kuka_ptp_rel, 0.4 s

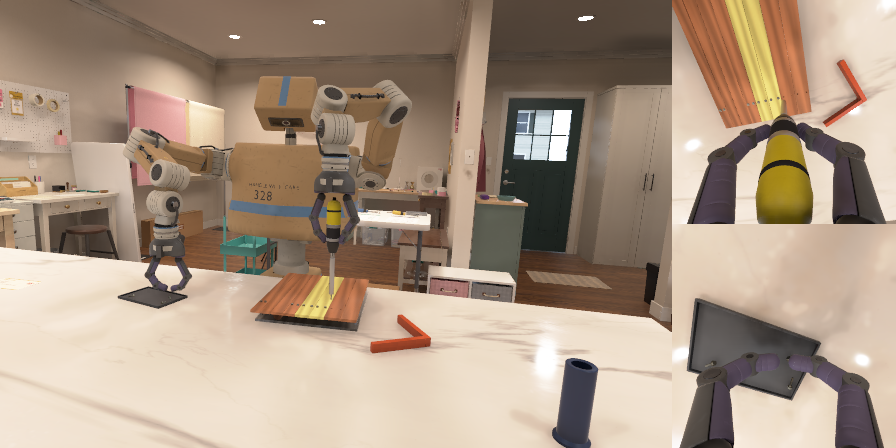R joints 106 16 -118 87 -67 15 64, 431 -184 19, -3 0 -100, -12 99 0, 9, tips 0 -13 130, 0 13 131. L joints 136 17 -134 80 -70 44 50, 463 264 208, 0 1 -100, 9 100 1, 25, tips 0 21 146, 0 -21 146. Torso joints 393. Base. Camera 1324 480 378, -96 -23 -16, -24 97 4

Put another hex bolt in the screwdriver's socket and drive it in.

R: PTP_REL {A1 3.95, A2 -8.35, A3 -8.24, A4 -6.20, A5 3.30, A6 9.37, A7 -29.84}
R: GRIP(1.8)
R: SET_thumb({thumb_x 0.0, thumb_y 1.3, thumb_z -2.1})
R: SET_index({index_x 0.0, index_y -4.0, index_z -2.6})
L: PTP_REL {A1 0.75, A2 -0.28, A3 -0.17, A4 -0.37, A5 -0.45, A6 0.75, A7 -0.47}
L: GRIP(10.3)
SET_torso({t1 -5.0})
